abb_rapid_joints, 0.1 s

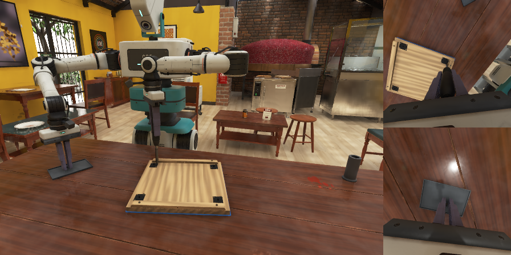R joints 83 46 -110 97 -98 67 -9, 455 -241 17, 0 -1 -100, 89 -46 0, 10. L joints 89 35 -91 124 -91 90 39, 339 109 161, -1 2 -100, -77 -64 -1, 30. Torso joints 366. Base. Camera 1078 443 440, -92 -23 -31, -24 97 1
T_ROB_R: MoveAbsJ [83.4,45.5,-109.7,97.2,-98.4,66.8,-8.7], vmax, fine, tool0;
T_ROB_R: g_MoveTo 10.1;
T_ROB_L: MoveAbsJ [89.1,35.5,-91.5,124.1,-91.2,89.9,38.7], vmax, fine, tool0;
T_ROB_L: g_MoveTo 30.0;
Set_torso [366.5];
Set_base [0.0,0.0,0.0];

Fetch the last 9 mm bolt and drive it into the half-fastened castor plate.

T_ROB_R: MoveAbsJ [83.4,45.6,-109.7,97.3,-98.6,66.7,-8.6], vmax, fine, tool0;
T_ROB_R: g_MoveTo 21.0;
T_ROB_L: MoveAbsJ [89.1,35.2,-91.3,123.3,-90.7,89.9,38.1], vmax, fine, tool0;
T_ROB_L: g_MoveTo 0.0;
